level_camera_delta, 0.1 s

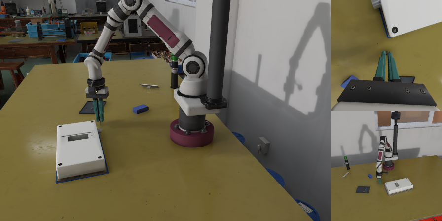R -276 510 1058, 0 100 0, -100 0 7, 6. Camera 1303, 0 41 91, 100 0 0

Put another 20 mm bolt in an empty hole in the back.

R501493499500500500494
